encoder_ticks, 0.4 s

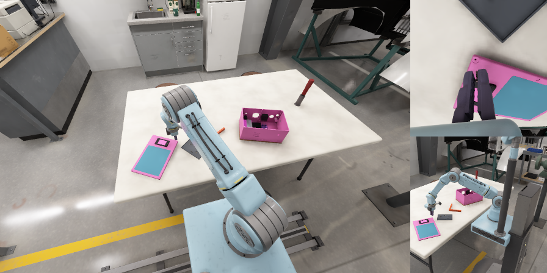R joints -23 62 -7 82 -2 40 -90, 631 195 824, 4 -1 -100, -100 -4 -4, 6. Torso joints 586. Base. Camera 14 166 1568, 61 -16 -78, -25 -97 0
1784,2753,1969,2984,2031,2505,1024,6,586,0,0,2048

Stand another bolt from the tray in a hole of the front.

1785,2755,1974,2986,2030,2497,1019,0,586,0,0,2048
